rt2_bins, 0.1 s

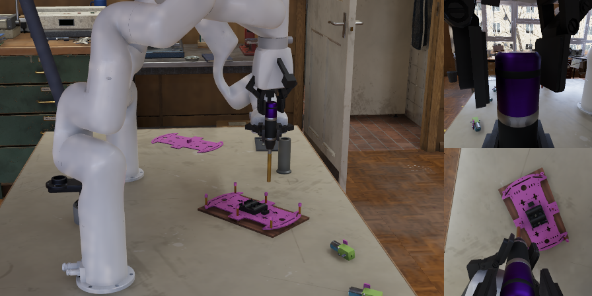R 472 28 294, 0 2 -100, -95 -30 -1, 45. L 471 33 216, -10 -99 -2, -99 10 1, 31. Camera 208 -1636 709, 8 95 -30, 100 -8 0

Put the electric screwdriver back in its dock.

0 128 128 137 128 128 128 125 129 132 129 128 128 129 200
